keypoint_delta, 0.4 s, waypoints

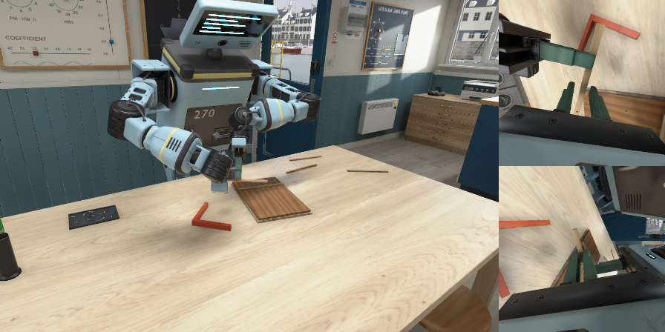R -76 426 945, 1 55 84, 1 -84 55, 7. L -24 419 957, 0 84 -54, 1 54 84, 28. Base. Camera 1321, 1 37 93, 100 -3 0

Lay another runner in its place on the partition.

R500500500500493504500505496 L500503500500499500500499500 B500500500
